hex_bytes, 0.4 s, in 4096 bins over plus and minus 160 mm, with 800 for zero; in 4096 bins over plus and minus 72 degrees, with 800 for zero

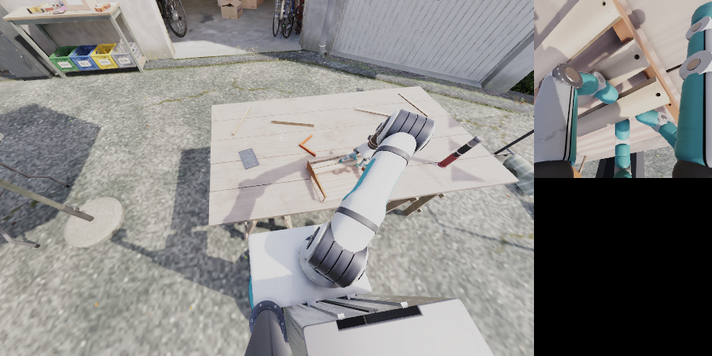R 516 823 614, -12 99 0, 25 3 -97, 28, tips 0 -23 132, 100 -33 140, 13 17 132, -13 17 133, -91 -29 144. Base. Head -8 58. Camera 1655, 0 85 53, 100 0 0

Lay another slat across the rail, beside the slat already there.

800800800800800800CBA8007E57FF80080080081281A8047FE813802800800800800800800800800
